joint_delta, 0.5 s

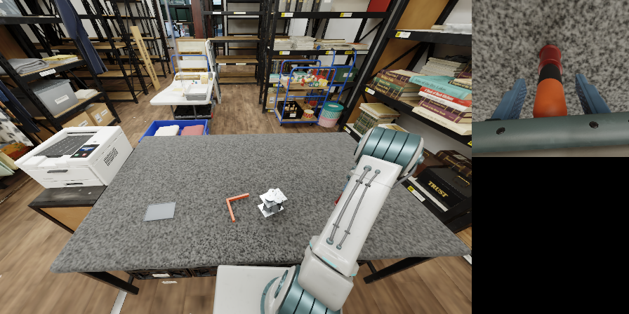R joints 36 44 -10 82 8 55 -66, 504 -398 145, 0 0 -100, -32 95 0, 62. Torso joints 506. Base. Camera 8 153 765, 75 2 -66, 3 -100 0

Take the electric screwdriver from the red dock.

R500502501501500496500460 B500500500
